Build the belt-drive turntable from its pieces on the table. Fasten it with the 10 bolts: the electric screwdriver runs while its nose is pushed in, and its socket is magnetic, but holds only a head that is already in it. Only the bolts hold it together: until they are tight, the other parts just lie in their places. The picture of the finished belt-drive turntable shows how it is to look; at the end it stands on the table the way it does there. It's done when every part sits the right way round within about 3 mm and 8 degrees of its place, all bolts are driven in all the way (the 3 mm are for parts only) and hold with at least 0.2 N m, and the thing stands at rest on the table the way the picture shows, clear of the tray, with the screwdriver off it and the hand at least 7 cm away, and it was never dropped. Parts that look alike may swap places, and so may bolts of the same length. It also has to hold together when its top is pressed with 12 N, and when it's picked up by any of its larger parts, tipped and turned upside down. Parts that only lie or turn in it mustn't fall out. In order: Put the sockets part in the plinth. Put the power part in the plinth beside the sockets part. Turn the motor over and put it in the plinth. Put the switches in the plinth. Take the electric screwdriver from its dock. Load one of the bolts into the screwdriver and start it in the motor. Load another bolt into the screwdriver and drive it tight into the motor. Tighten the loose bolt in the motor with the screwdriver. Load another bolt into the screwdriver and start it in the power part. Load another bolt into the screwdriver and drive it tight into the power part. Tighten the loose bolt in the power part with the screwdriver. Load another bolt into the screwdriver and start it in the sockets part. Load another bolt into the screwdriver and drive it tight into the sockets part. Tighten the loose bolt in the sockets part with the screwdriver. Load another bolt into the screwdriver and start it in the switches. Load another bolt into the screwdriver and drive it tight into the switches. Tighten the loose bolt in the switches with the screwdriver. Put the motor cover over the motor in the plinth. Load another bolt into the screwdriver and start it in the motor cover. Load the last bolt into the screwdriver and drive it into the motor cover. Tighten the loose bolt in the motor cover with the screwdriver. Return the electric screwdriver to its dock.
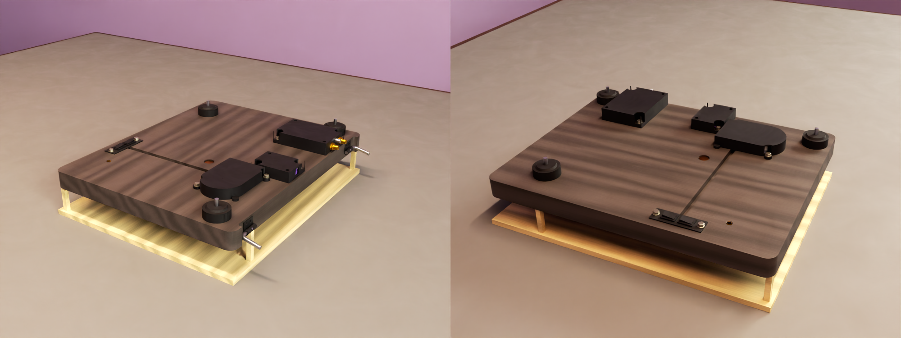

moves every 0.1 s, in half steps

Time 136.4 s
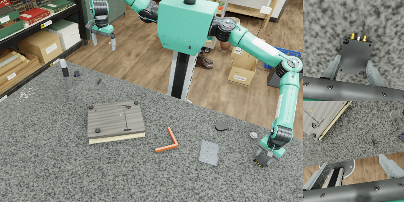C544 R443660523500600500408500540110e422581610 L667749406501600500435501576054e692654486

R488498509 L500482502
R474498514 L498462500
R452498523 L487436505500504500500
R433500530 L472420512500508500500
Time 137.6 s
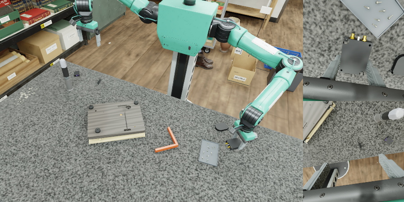C544 R421661532501600500408500540110e417595625 L625730416501600499476501597054e688650481

L392492531500534502500
L392490531500534502500e450506460
L394490530500534500500
L394488528500534500500
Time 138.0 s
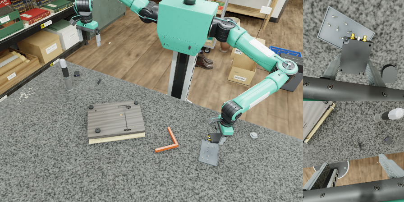C544 R421661532500600500408500540110e417594625 L602728421501600500501500600054e679652473

L392490529500534502500
L389488527500534502500
L389490527500534500500
L390490529500534500500
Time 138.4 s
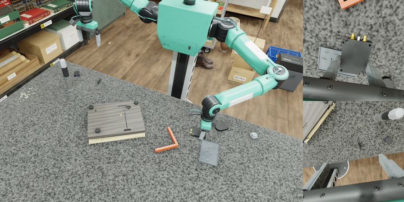C544 R421661532500600500408500540110e417595625 L579727427500600500526500597054e664655465

L392490529500534502500e416504464
L391490527498534502500
L392492529498534500500
L392492531500534500500
